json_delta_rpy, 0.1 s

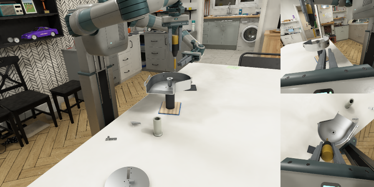R 503 28 343, -1 1 -100, -81 -59 0, 36. L 458 219 201, -17 -97 -15, -99 17 1, 10. Base. Camera 925 -927 563, -52 74 -42, 83 55 -8

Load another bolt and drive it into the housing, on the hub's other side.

{"right": {"position": {"x": 1.4, "y": -5.0, "z": -10.7}, "rotation": {"roll": 0.0, "pitch": -0.2, "yaw": -1.3}, "grip": 0.00}}
